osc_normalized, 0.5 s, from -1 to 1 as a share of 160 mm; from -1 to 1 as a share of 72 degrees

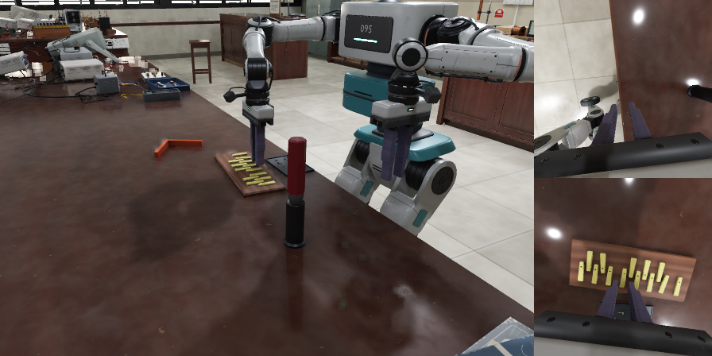R 501 -21 48, 0 0 -100, -12 -99 0, 23. L 359 369 120, 0 0 -100, 100 0 0, 27. Base. Camera 1022 988 489, -44 -80 -40, -88 48 0

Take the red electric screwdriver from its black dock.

[0.003, 0.000, 0.031, 0.000, 0.000, 0.000, 0.64, 0.000, 0.000, 0.000, 0.000, 0.000, 0.000, 0.58, 0.000, 0.000, 0.000]
